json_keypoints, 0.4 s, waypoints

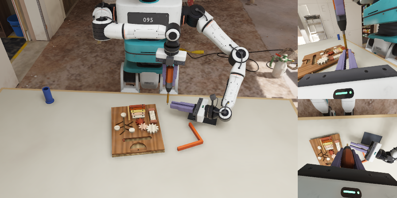R 381 116 227, 0 -1 -100, 17 99 -1, 33. L 387 144 87, -32 -94 -11, -95 32 0, 10. Base. Camera 1364 76 975, -75 -4 -66, -6 100 0
{"right": {"points": [380.6, 116.4, 346.8, 376.0, 89.2, 226.9, 385.2, 141.9, 226.6]}, "left": {"points": [425.4, 257.0, 99.3, 372.9, 148.8, 86.6, 401.0, 139.2, 86.6]}, "base": [0.0, 0.0, 0.000]}

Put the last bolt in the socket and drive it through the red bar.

{"right": {"points": [369.9, 27.2, 342.5, 365.7, 4.6, 222.7, 373.3, 47.5, 222.3]}, "left": {"points": [381.8, 299.2, 181.2, 352.2, 199.2, 120.0, 381.8, 195.0, 119.9]}}
